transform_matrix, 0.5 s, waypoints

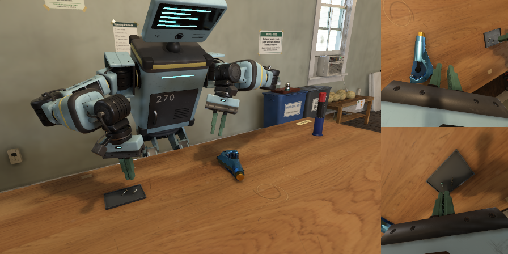R 512 -339 822, -5 10 -99, -56 -83 -6, 2. L 522 -30 902, 17 -35 -92, -55 -81 21, 16. Base. Camera 1115 -438 1143, -85 44 -29, 47 88 -5
right matrix: 0.829 -0.557 -0.050 0.512 -0.550 -0.829 0.102 -0.339 -0.098 -0.057 -0.994 0.822; gripper: 0.002
left matrix: 0.818 -0.550 0.169 0.522 -0.470 -0.808 -0.355 -0.030 0.331 0.211 -0.920 0.902; gripper: 0.016
base: 0.000 0.000 0.000

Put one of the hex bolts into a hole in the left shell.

right matrix: 0.656 -0.739 -0.156 0.489 -0.673 -0.666 0.322 -0.235 -0.341 -0.106 -0.934 0.872; gripper: 0.000
left matrix: 0.727 -0.623 0.289 0.450 -0.358 -0.703 -0.615 -0.054 0.586 0.344 -0.734 0.965
